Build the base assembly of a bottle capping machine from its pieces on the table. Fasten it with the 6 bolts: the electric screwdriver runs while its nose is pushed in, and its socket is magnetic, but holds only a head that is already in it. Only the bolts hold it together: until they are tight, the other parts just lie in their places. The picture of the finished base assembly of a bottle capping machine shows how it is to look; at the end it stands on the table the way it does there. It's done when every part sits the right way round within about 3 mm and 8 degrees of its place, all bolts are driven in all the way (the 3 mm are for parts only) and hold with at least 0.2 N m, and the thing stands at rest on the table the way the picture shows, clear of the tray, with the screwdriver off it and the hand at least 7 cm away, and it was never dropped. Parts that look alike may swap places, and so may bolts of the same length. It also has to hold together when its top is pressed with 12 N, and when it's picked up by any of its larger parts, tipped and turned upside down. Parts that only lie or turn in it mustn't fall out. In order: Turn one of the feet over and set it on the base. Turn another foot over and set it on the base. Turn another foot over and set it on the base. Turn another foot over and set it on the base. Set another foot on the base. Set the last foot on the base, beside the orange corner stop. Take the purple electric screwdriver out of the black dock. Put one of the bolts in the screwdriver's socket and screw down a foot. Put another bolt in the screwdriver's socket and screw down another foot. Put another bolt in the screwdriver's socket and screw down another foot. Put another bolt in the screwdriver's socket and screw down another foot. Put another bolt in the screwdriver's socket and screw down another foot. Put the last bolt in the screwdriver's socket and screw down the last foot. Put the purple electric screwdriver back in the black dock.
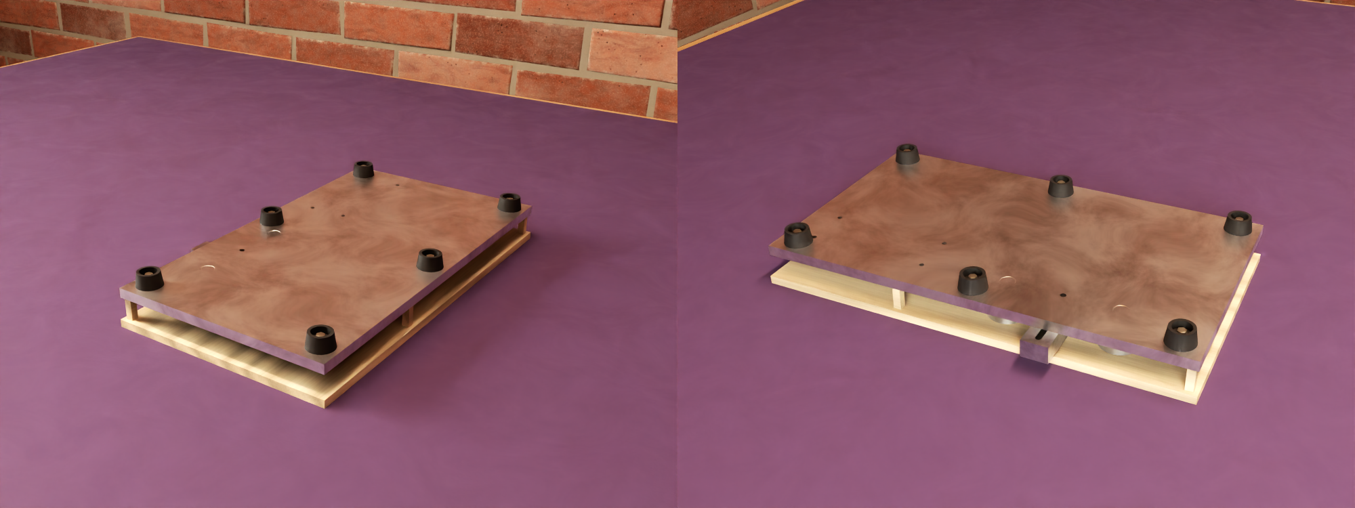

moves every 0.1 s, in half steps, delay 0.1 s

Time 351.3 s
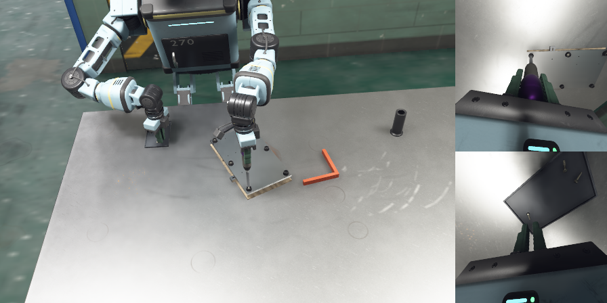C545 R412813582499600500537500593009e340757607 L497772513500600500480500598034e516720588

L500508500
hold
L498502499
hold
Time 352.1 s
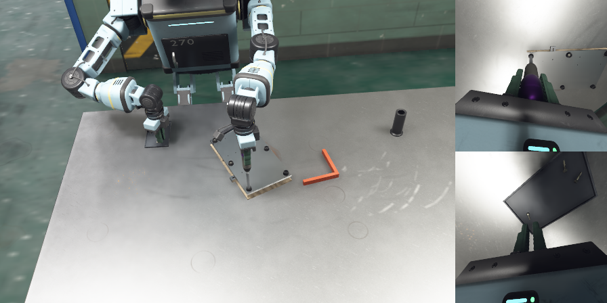C545 R412813582499600500537500593009e340757607 L497773513501600500480500598034e515721588

hold
L497500501
L496500503
L498500499
L499498497
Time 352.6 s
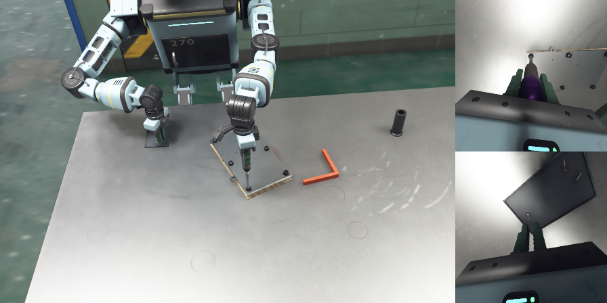C545 R412813582499600500537500593009e340757607 L496773513500600500480501598034e516721588

L499498497
L501498498
L504498500499500502500
L504498502
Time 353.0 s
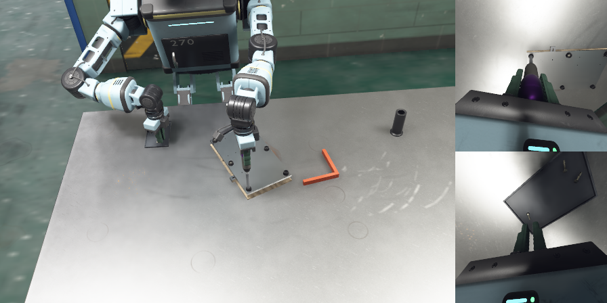C545 R412813582499600500537500593009e340757607 L496773512501600500480500598034e514721588

L500498504
L497498505
L495498502
L494498499
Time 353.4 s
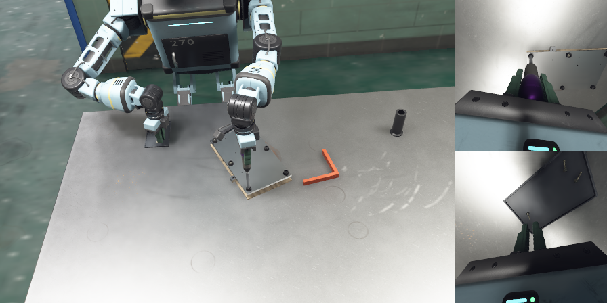C545 R412813582499600500537500593009e340757607 L497773513500600499480501598034e518721588

L495500497
L502500496
L506500497
L507500499
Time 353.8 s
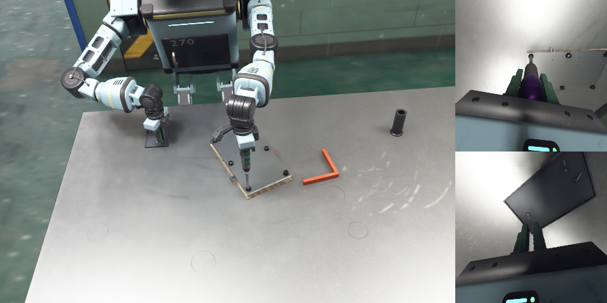C545 R412813582499600500537500593009e340757607 L496773513500600500480500598034e515721588

L504500505
L502500505
L497500505
L495500504
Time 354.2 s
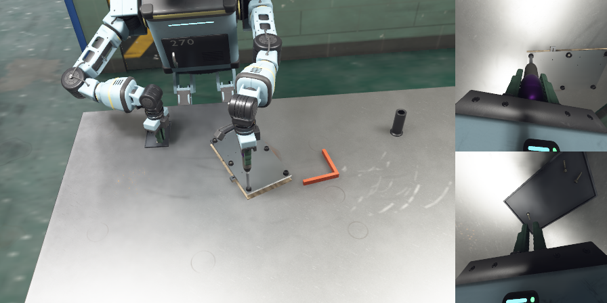C545 R412813582499600500537500593009e340757607 L497773513499600499480501598034e518721588

L497500501
L501500498
L501500498
hold
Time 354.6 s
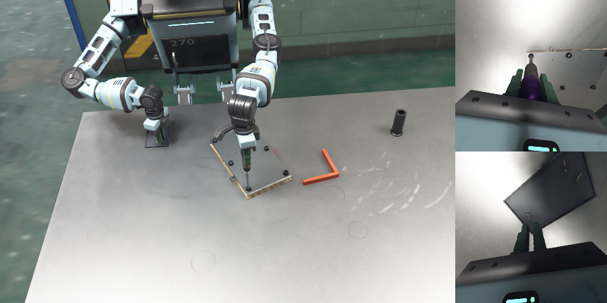C545 R412813582499600500537500593009e340757607 L497773513500600499480501598034e517721588

hold
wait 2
L500504500
L500510500
L500512500
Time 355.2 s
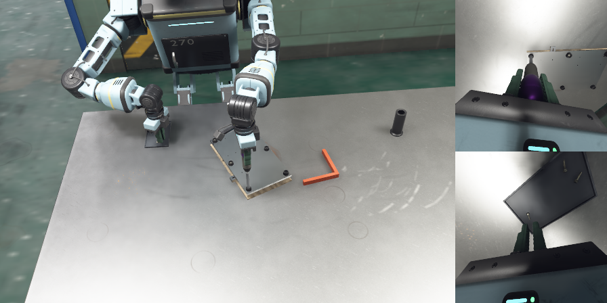C545 R412813582499600500537500593009e340757607 L497773513500600499480501598034e516721588

L500512500
hold
hold
hold
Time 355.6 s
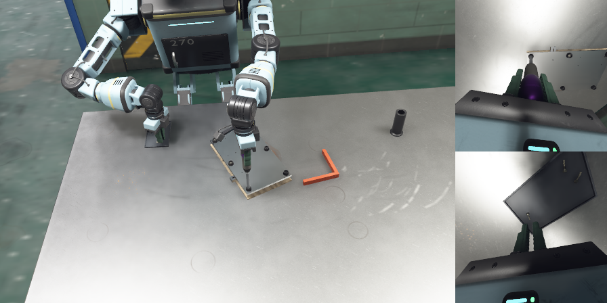C545 R412813582499600500537500593009e340757607 L497774513500600499480501598034e516721588

hold
hold
L500510500
hold
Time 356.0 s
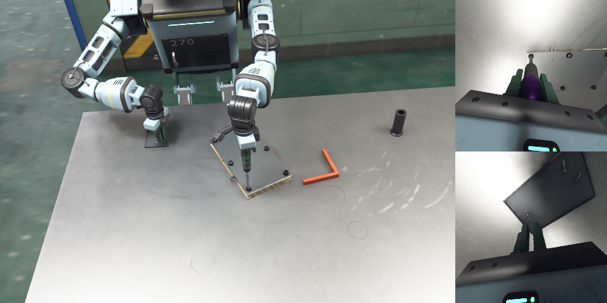C545 R412813582499600500537500593009e340757607 L497774513500600499480501598034e516721588

hold
hold
L500510500
hold
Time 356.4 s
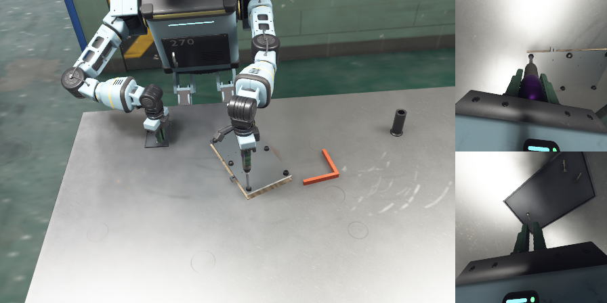C545 R412813582499600500537500593009e340757607 L497774513500600499480501598034e516721588

R500500500500504500513
R498500499500514500500
R497500501500530500500
R496502503500548500500 L500510500
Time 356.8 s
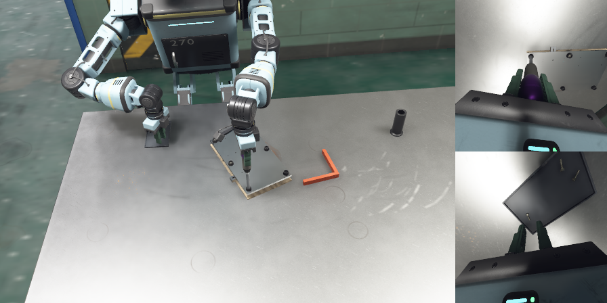C545 R412813582499600500544500590022e339757607 L497774513500600499480501598034e516721588

R495502504500560500500
R494502503500568500500
R495502502500572500500
R494502503500572500500
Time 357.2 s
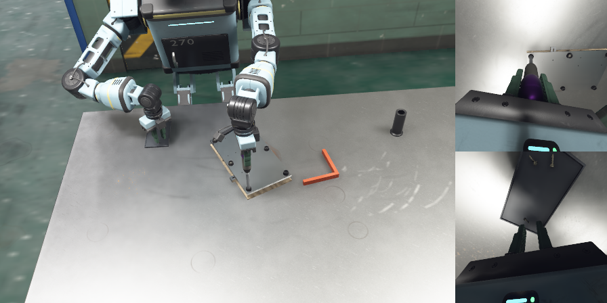C545 R411813583500600500580500560022e339759609 L497774513500600499480501598034e516722588

R495502504500572500500 L500510500
R495502504500572500500
R495502504500572500500
R495502502500568500500
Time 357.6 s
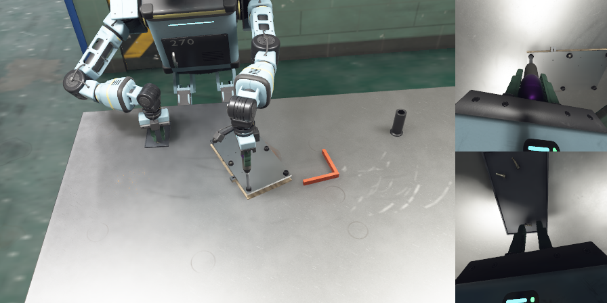C545 R410813584500600500600500508022e338763612 L497774513500600499480501598034e516722588

R495502502500558500500
R496500503500544500500 L500510500
R499502502500526500500
hold
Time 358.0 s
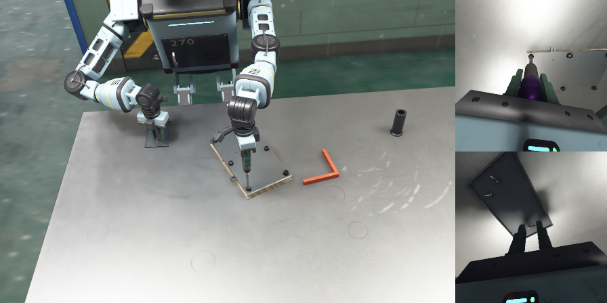C545 R409814585500600500596500472022e338765614 L497774513500600499480501598034e516722588

R500500500500502500500
L500510500
hold
hold
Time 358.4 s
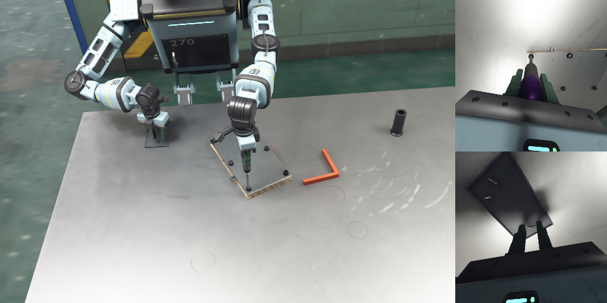C545 R409814585500600500594500467022e338766614 L497775513500600499480501598034e516722588

R501504498
R501508498 L500510500
R500510500
R498512499
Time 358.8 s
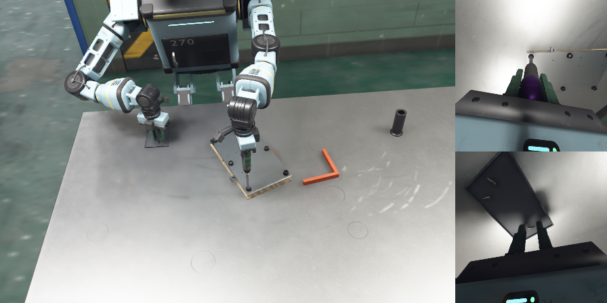C545 R409814585500600500594500467022e338766614 L497775513500600499480501598034e516722588

R499510497
R501508498
R500508500 L500510500
R500506500
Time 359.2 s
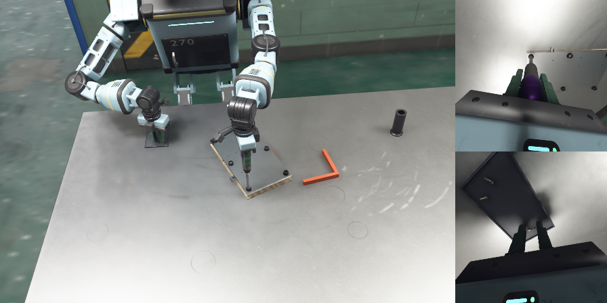C545 R409817585500600500594500467022e338766615 L497775513500600499480501598034e516722588

R500506500
R501508498
R501508498
R501500498
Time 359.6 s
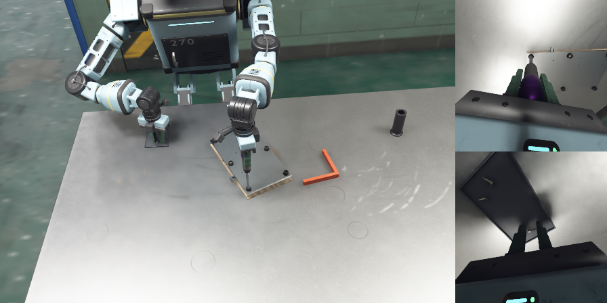C545 R409818585500600500594500467022e338767615 L497775513500600499480501598034e516722588

hold
L500510500
hold
hold
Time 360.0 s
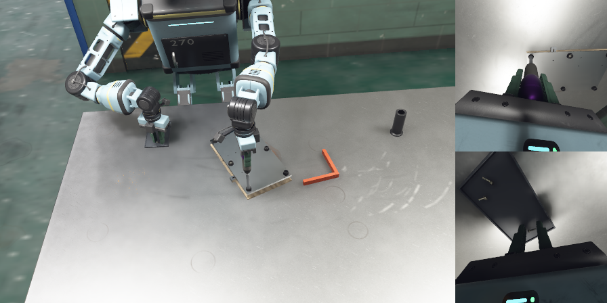C545 R409818585500600500594500467022e338767615 L497775513500600499480501598034e516722588

hold
R500500500500500500497
hold
R498502499500500500497
hold
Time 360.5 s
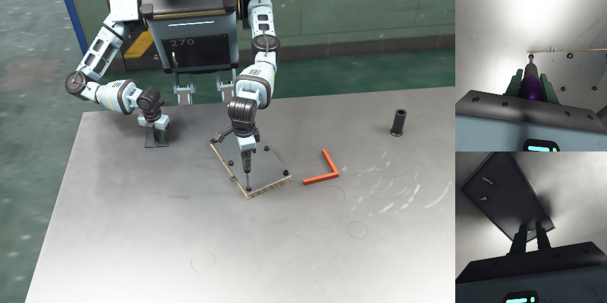C545 R409818585500600500594500467019e338767615 L497775513500600499480501598034e516722588

R501500498502500501497
hold
R501500498500500500500
hold
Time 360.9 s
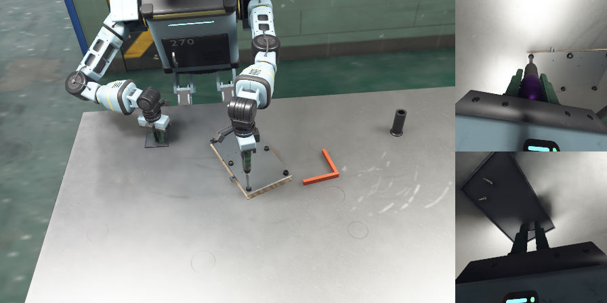C545 R409818585500600500594501467015e338767615 L497775513500600499480501598034e516722588

hold
hold
R500502500
hold
R500498500
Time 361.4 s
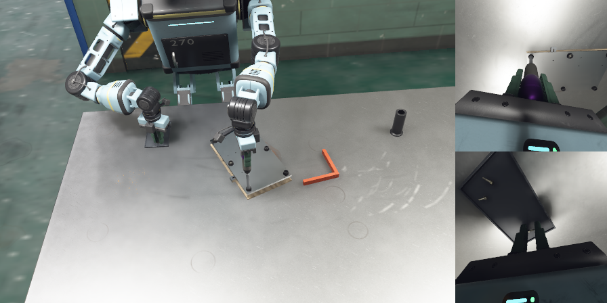C545 R409818585500600500594500467015e338767615 L497775513500600499480501598034e516722588

R500492500
R503490504
R503496511
R502504513
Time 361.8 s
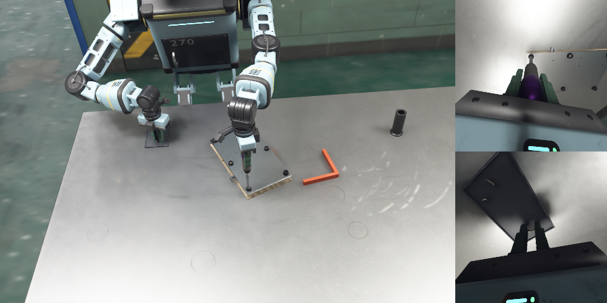C545 R409816586500600500594500467015e338766615 L497775513500600499480501598034e516722588

R501510507
R501510503
R500506500
R501502498500500500507
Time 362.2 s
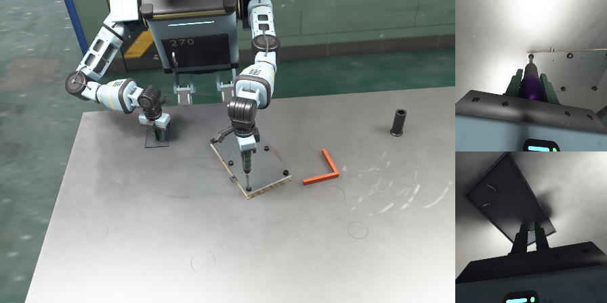C545 R409818587500600500594500467015e338767616 L497775513500600499480501598034e516722588

hold
R501502498
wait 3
R501498498
R500488500
